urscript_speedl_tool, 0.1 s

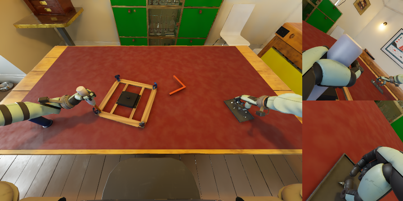R 506 515 299, 0 100 0, -24 0 97, 2, tips 15 29 90, 15 50 91, 5 37 62. L -252 373 255, 93 -3 -36, -36 2 -93, 0, tips 30 -55 86, 17 -30 59, 5 -29 59. Base. Head 0 46. Camera 542, 0 84 55, 100 0 0

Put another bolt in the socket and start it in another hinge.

speedl(in_tool([0.000, 0.007, 0.028, 0.00, 0.01, -0.17]), a=5) # right
rq_move(249) # right
set_thumb([0.000, 0.000, 0.000]) # right
set_index([0.000, 0.000, 0.000]) # right
set_middle([0.000, 0.000, 0.000]) # right
speedl(in_tool([0.024, 0.001, 0.004, 0.00, 0.00, 0.00]), a=5) # left
rq_move(255) # left
set_thumb([0.000, 0.000, 0.000]) # left
set_index([0.000, 0.000, 0.000]) # left
set_middle([0.000, 0.000, 0.000]) # left
set_base([0.000, 0.000, 0.00])
set_head([0.00, 0.00])
